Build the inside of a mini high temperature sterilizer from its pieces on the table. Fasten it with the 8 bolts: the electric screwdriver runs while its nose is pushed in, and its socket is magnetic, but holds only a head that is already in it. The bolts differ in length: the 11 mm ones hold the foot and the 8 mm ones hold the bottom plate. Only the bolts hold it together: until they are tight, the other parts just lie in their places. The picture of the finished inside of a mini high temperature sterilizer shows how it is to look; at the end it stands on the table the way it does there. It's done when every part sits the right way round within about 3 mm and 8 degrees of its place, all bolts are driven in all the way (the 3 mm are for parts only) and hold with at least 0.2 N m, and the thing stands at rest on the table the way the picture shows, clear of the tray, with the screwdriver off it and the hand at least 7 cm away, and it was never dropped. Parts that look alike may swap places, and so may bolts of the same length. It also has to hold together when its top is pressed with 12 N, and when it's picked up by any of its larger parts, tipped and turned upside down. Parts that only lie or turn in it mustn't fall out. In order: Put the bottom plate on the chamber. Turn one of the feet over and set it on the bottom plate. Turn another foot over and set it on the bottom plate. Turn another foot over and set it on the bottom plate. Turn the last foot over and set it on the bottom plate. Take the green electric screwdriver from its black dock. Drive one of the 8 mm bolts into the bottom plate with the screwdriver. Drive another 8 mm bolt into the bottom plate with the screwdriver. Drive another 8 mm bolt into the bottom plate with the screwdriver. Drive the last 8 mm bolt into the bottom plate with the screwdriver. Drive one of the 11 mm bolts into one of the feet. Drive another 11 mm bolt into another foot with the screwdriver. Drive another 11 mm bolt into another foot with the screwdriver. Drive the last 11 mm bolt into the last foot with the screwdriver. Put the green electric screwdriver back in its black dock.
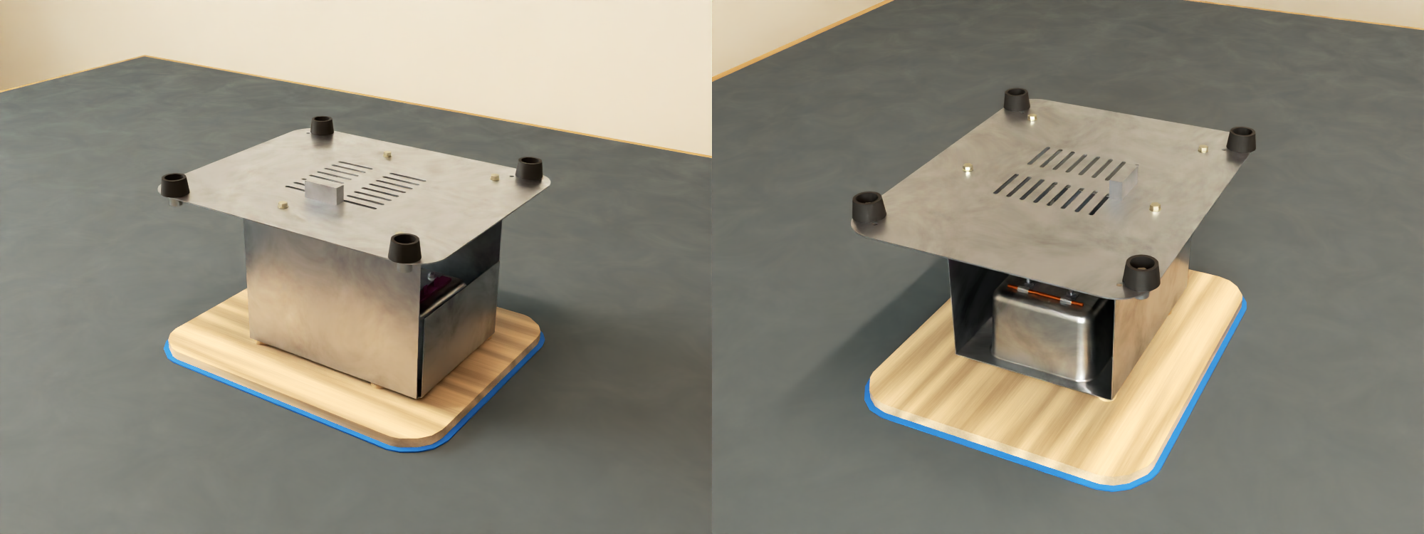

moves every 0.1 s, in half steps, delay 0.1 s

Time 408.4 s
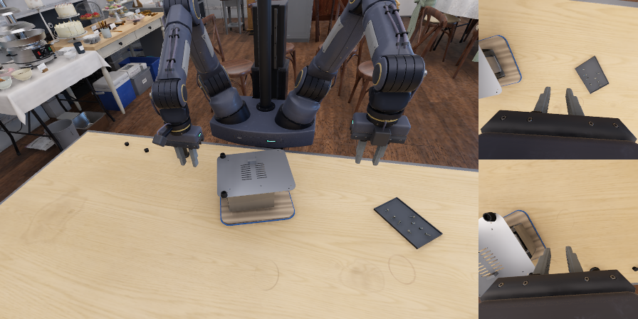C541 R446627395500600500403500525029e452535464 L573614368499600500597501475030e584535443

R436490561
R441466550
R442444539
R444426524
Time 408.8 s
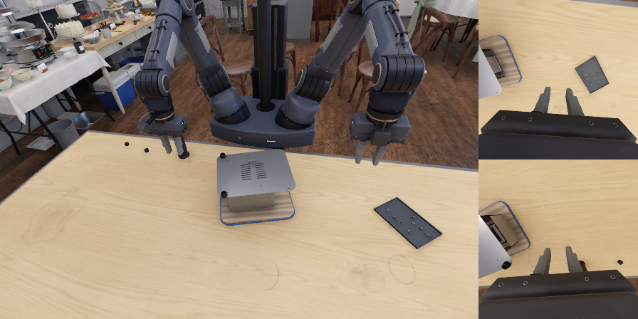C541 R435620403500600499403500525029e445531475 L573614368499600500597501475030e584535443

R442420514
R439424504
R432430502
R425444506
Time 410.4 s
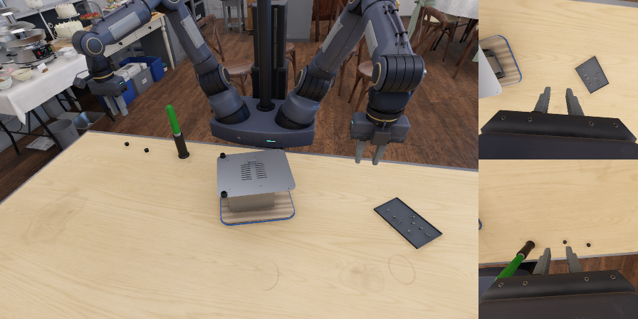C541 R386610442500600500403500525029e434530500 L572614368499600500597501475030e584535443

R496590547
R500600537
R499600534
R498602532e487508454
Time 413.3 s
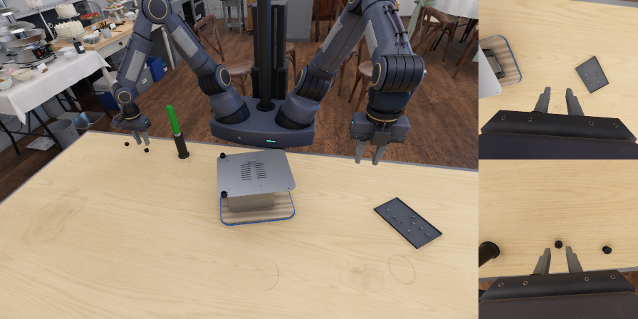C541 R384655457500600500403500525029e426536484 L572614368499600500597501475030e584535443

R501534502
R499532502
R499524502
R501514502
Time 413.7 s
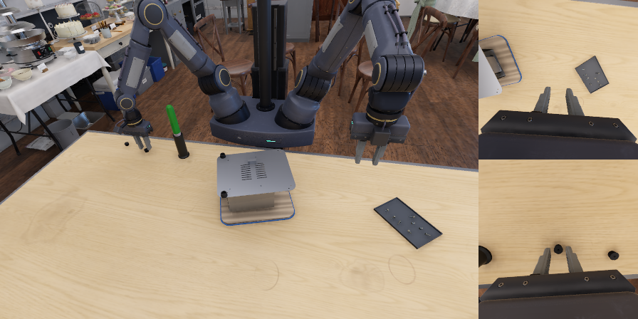C541 R384662458500600500403500525029e423539480 L572614368499600500597501475030e584535443

R502506499
R500502500
hold
R501500502
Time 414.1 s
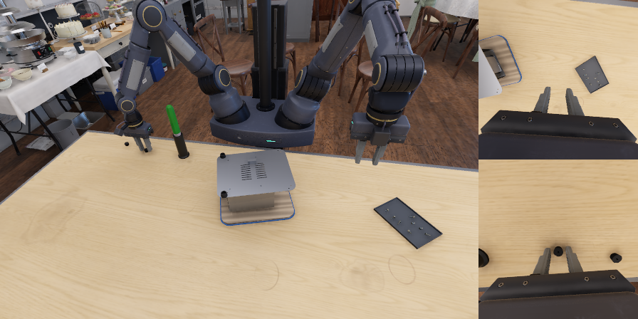C541 R384663457500600500403500525029e422539479 L572614368500600500597501475030e584535443

R501498502500500500484
hold
R501498502
hold
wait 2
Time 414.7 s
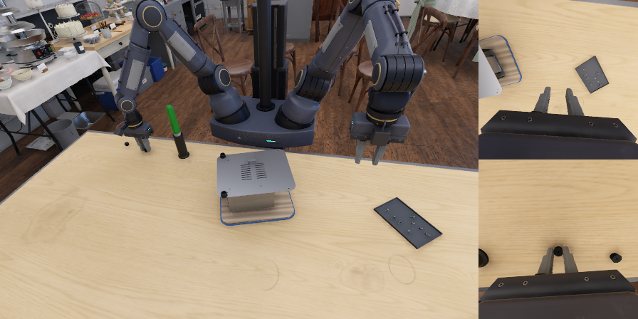C541 R384663457500600500403500525018e422539479 L572614368499600500597501475030e584535443

hold
R501500502500500500494
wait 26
R501496502 L497498503501498502500
R501488502 L490496507502494506500
R502472499 L477492513504486513500
R503452497499500498500 L462490521508478523500
R505432495499500496500 L450486528512468530500
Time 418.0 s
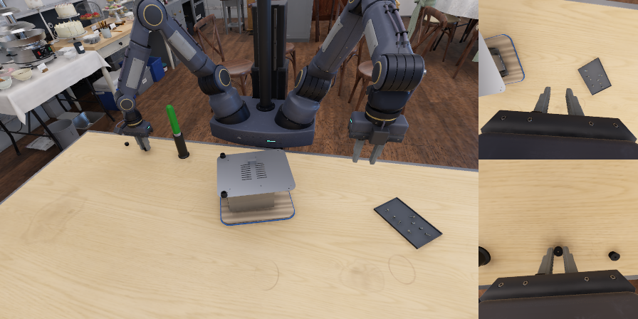C541 R384659457500600500403500525018e425537482 L569613369493600502598507481030e584535444

R504412493498500494500 L437482534518462536500
R505400488498500494500 L429478536521458538500
R504398484498500492500 L429478534525460539500
R503396481497500490500 L429478534527460538500
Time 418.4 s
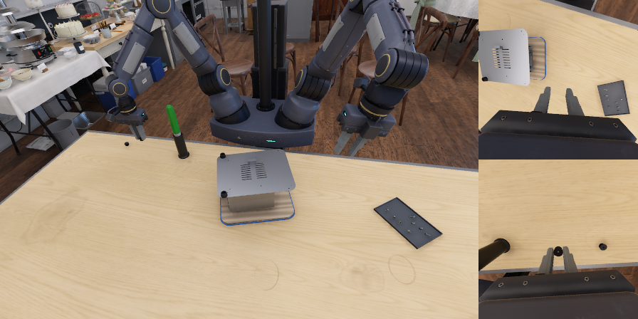C541 R385638455504600499403504525018e431532494 L554609377463592511592535515030e585534446

R505396480497500490500 L430478534531462537500
R509394479497500490500 L429476534533462538500
R511398478497500490500 L430476534535466536500
R515400471498500486500 L429474534539466535500
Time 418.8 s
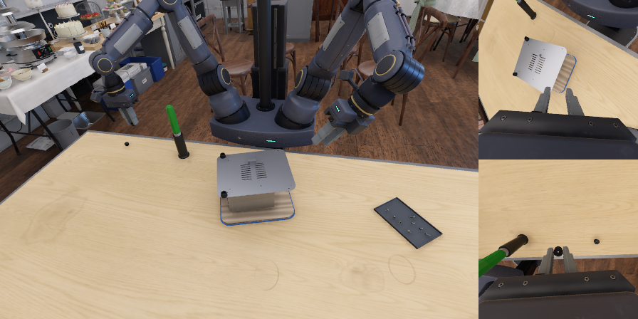C541 R386620451510599497404510525018e434530501 L541605383440579516576548544030e586534447

R520408459497500480500 L430474534543470534500
R534424449493500475500 L432474531545472535500
R552448442491500469500 L434474531545474533500
R573464440490500463500 L432470533546478533500
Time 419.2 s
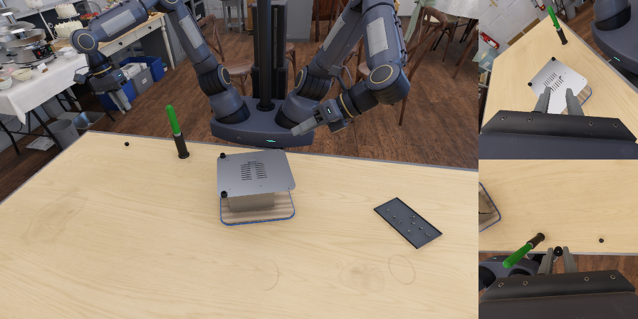C541 R391602442524597494406524525018e433530498 L527600389420556522552545573030e586534446

R591482446489500461500 L435468535548480532500
R603490453489500460500 L435470535551484534500
R608496462489500461500 L435472535551486534500
R605496467490500463500 L436474530548490530500
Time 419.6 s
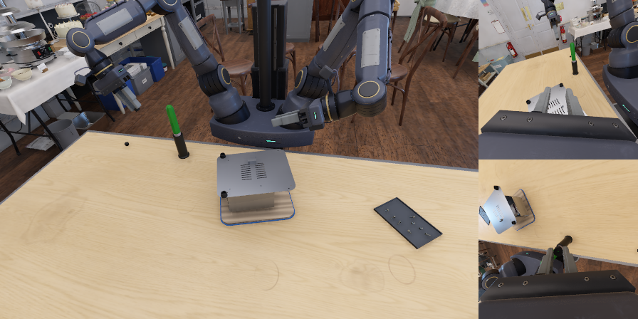C541 R410599431549586487417550522018e433531495 L513594396407527525532525591030e586535444

R604494469490500463500 L437474528544494525500
R604490471490500463500 L440478525537496521500
R600490472490500465500 L448488521523498514500
R603492474490500465500 L457494518513500509500
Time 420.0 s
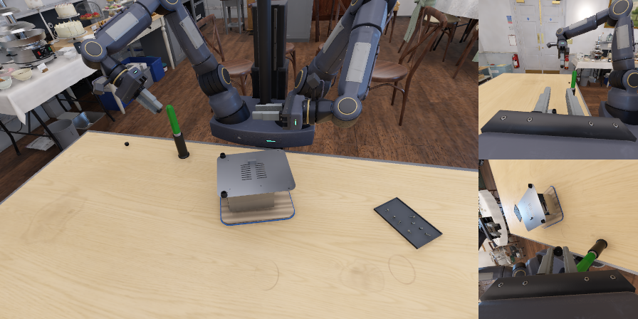C541 R434597424571568481434573517018e433531496 L499589401403502525525501597030e584537439

R603496476490500465500e507500488 L468496513505500505500
R602500478490500465500 L483498507
R600506481490500465500
R598510479490502465500 L499500502
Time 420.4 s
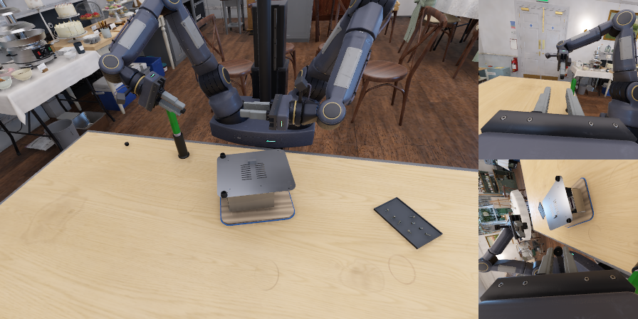C541 R452597419584550478452587513018e434531493 L494589403403500525525499597030e583538437

R595508476490502465500
R593498470490500463500
R586482466490500463500
R583468462490500463500
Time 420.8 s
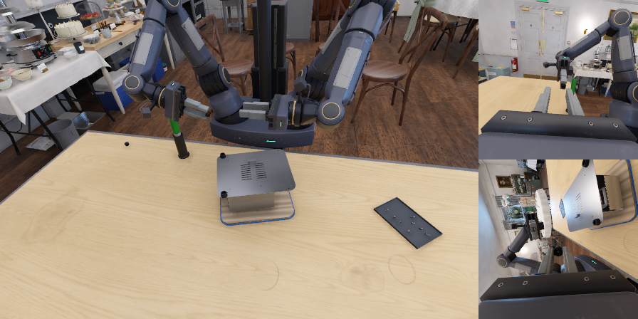C541 R474597413594523476478597506018e434532484 L494589403403500525525499597030e583538437

R573464465490502465500
R558468471493502473500
R540476481495500481500
R524484489497500488500
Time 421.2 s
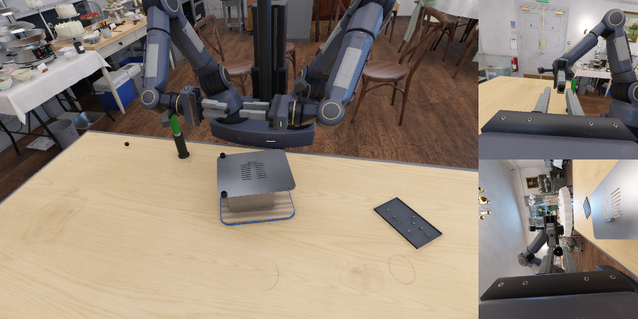C541 R485591407597504474496600502018e434534477 L494589403403500525525499597030e583538437

R510492497 L501498502
hold
hold
hold
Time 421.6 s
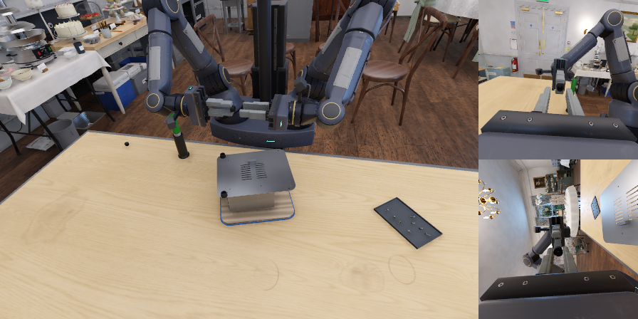C541 R487590406597500474500600501018e434534476 L494589403403500525525499597030e583537438

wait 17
L499500504
L493500506
L486502510
L481502514
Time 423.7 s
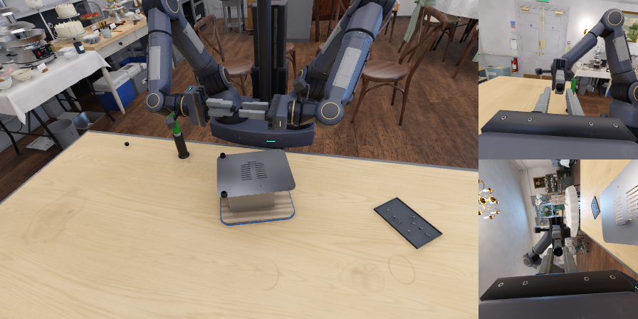C541 R487590406597500474500600501018e434534476 L493590403403500525525499597030e583538437

L481502514
L484500509
L487500506
L489498505
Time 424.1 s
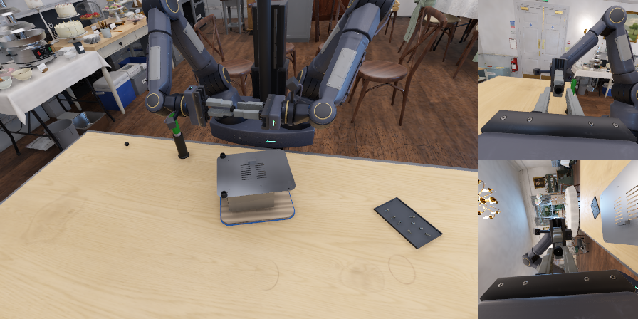C541 R487590406597500474500600501018e434534476 L489590405403500525525499597030e581538437

L491498505
hold
L497500503
L499500504500500500483
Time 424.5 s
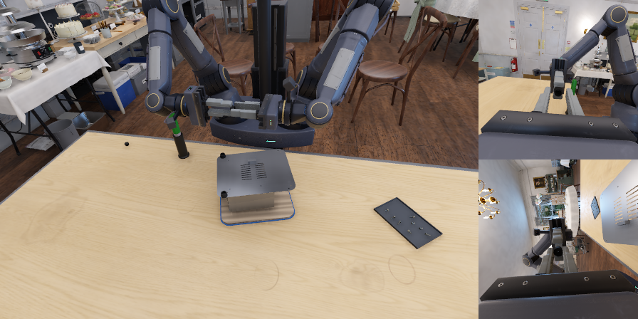C541 R487590406597500474500600501018e434534476 L488590405403500525525499597030e581538436

hold
hold
hold
hold
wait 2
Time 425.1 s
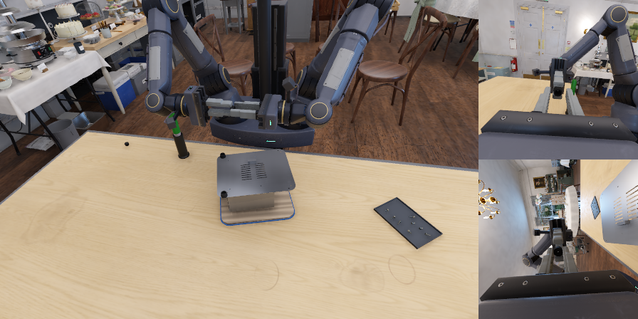C541 R487590406597500474500600501018e434534476 L488590406403500525525499597018e581538436

L501498502
hold
L501498502500500500494
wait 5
R501500502498500501515
R501500502498500501512
hold
R501498502500500500500
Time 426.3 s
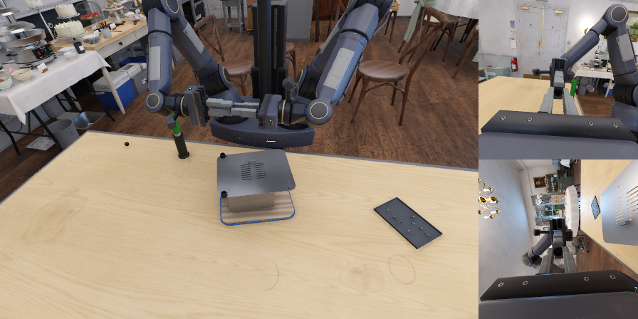C541 R487590406597500474500600500020e434534476 L488590406403500525525499597017e581538436

hold
R501498502
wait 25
R499498502 L502500501
R493498504 L508500500
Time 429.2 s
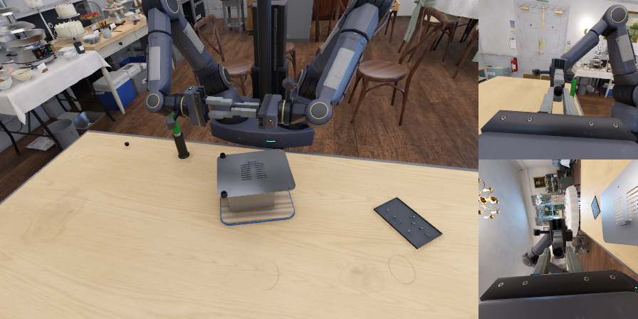C541 R487590406597500474500600500030e434534476 L488590406403500525525499597017e581538436

R481500507501500502500 L515502496498500499500
R466506513500500506500 L526506489492500492500
R450512522499500511500 L534514480484502486500
R436520532498500517500 L538526473472504474500
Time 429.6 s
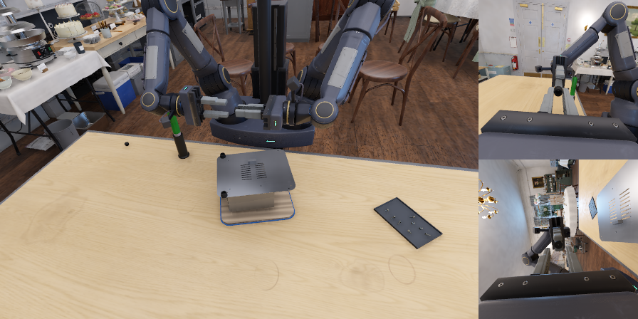C541 R479591409597505474495600500030e433534478 L493592402404508526526505596017e582537438

R424526540499498525500 L537538463463506465500
R415526546498498532500 L537544454455508456500
R412520549498498536500 L537546452452512455500
R410508550498496536500 L538548450452516453500
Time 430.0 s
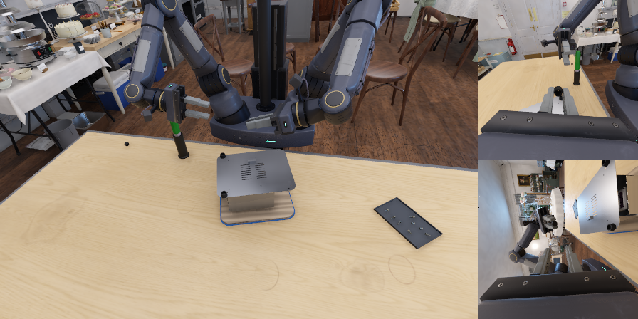C541 R462596418593526475472596498030e432533487 L501602393414544524538526589017e581536440

R409500548498496538500 L538548450453518451500
R411492545498494538500 L538548450455522450500
R409492546499494535500 L541546451457524450500
R408498548499494535500 L541546451461528449500
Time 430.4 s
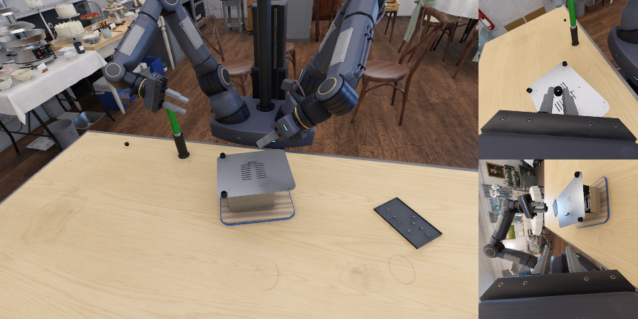C541 R445595426586546477452588496030e433531497 L508611384435574518559534574017e577535438

R404504549500494537500 L541546451465530448500
R401504548499492535500 L541544451469532448500
R401504548499492535500 L543542453471534448500
R399506549502492537500 L544540455475534449500
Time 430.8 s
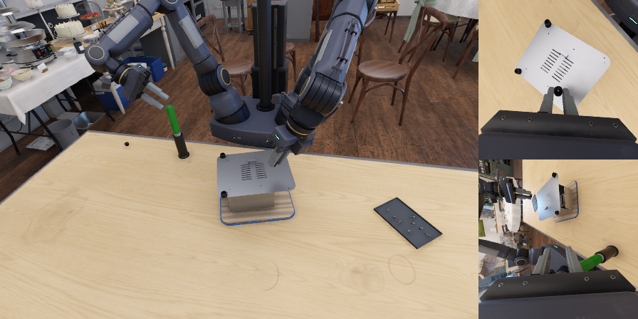C541 R424597436572566481431573493030e433531501 L516620373470595509584522550017e568537433

R404506549501490535500 L539536460479530454500
R406510549501490535500 L531532469485524463500
R408520548501490535500 L521526478491518474500
R419536545503492532500 L512518490496510487500
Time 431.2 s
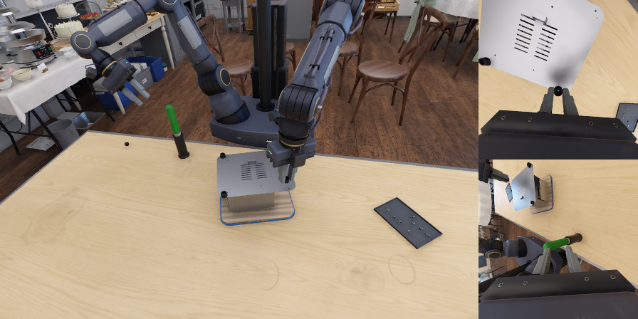C541 R404599446555582485416554489030e432531501 L523627366497600501595502532017e560539429

R433556541504492528500 L506510498
R447572533502492522500e493504475 L503504503
R454586529501494520500
R459592526503494518500
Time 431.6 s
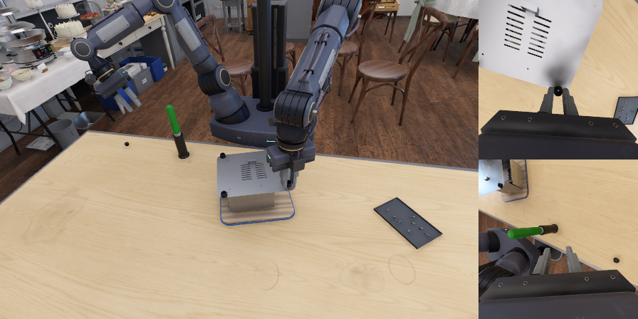C541 R392613453541591489409539486030e431532497 L523628365499600501595500531017e559540429

R459596530503496518500
R458598528503496518500
R454594527501494520500
R448586529501494520500
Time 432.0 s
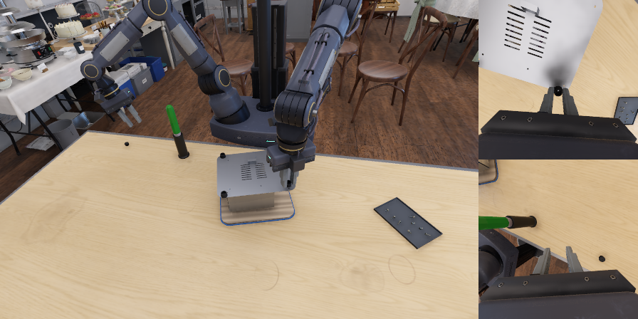C541 R383634458530595492406528483030e425535489 L523628365499600501595501531017e559540429

R441578535504492524500
R432568538505492526500
R424558542506492529500
R422546540506492528500
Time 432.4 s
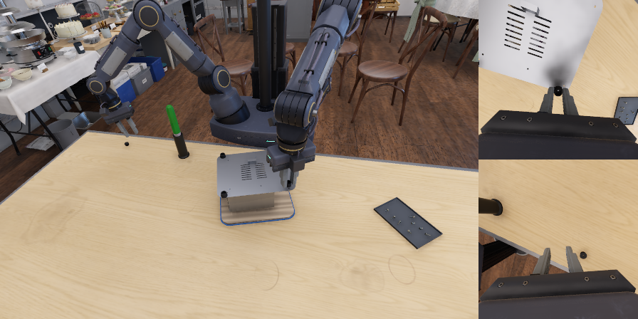C541 R369649466514599497403513478030e419540483 L523628366499600501595501531017e559540429

R432532533504492524500
R453520524503494518500
R475510515501496512500
R490502507
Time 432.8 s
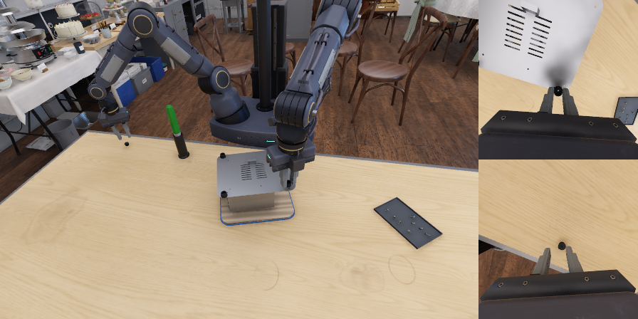C541 R358654471501600500404501474030e415543481 L523628366499600501595500531017e559540429

hold
R502498499501500502500
hold
hold
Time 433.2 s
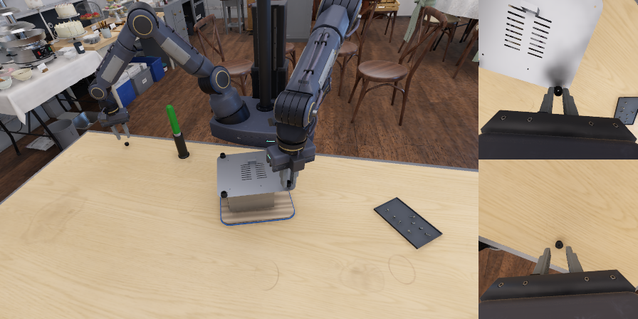C541 R358654471500600500404500473030e415543481 L523628366499600501595500531017e559540429

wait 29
R501502502 L502500501
R498512501 L504504501
R498524501 L506510500
R498532501 L506512500
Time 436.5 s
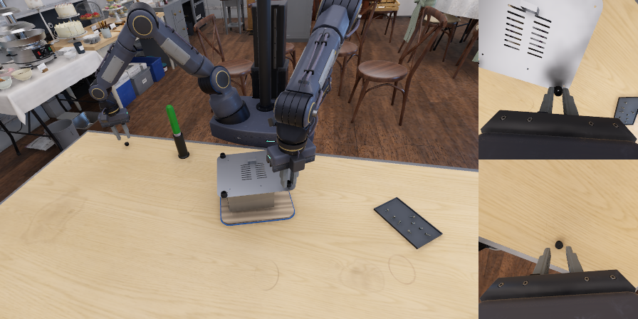C541 R357656471500600500404500473030e414545480 L523629365499600501595501531017e559540428

R501532502 L504510501
R501522502 L504506501
R501514502
R501506502 L502500501
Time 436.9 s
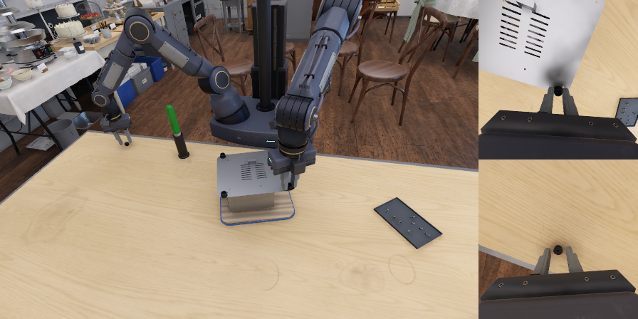C541 R357662471500600500404500473030e411548479 L524631365499600501595500531017e559540428

R502502499
hold
R502498501500500500483
hold
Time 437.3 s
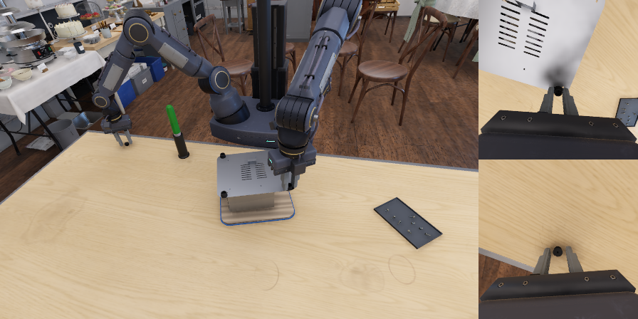C541 R357663471500600500404500473030e411548479 L524631365499600501595500531017e559540428

hold
hold
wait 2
R502498499500500500494
hold
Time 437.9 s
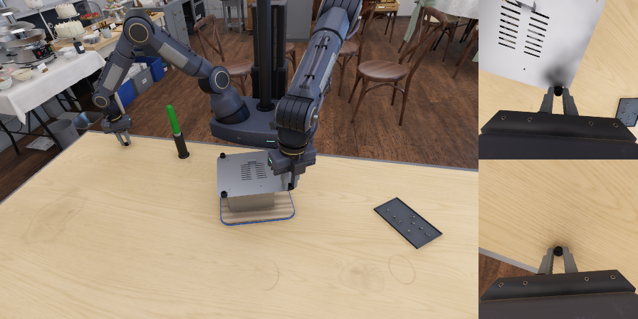C541 R357663471500600500404500473018e411548479 L524631365499600501595500531017e559540428

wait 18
L502500501
L502502499498500499514
L502502499499500498509
L502500501500500500500
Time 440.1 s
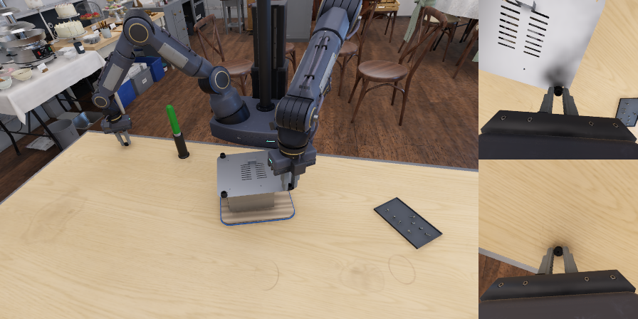C541 R357663471500600500404500473018e411548479 L524631365500600500595500531017e559540428

hold
hold
hold
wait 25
R502494501 L502494501500500500504
